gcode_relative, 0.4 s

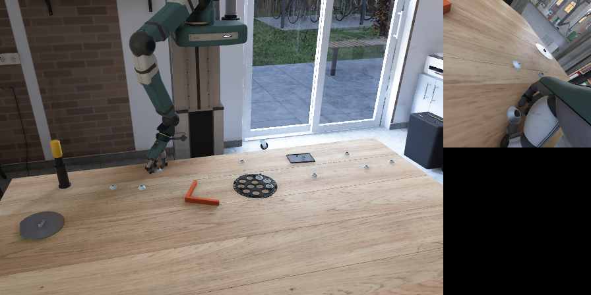R 261 -239 -5, 0 0 -100, 60 -80 0, 22, tips 17 21 106, 17 72 107, 7 44 74. Base. Camera 1681 -269 803, -87 20 -45, 22 97 -1

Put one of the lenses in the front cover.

G91 G1 X0.0 Y0.0 Z0.0 A0.0 B0.0 C0.0 S12.0
M100 (thumb) 0.0 6.1 -0.4
M100 (index) 0.4 -6.2 -1.3
M100 (middle) 0.0 0.1 -4.8
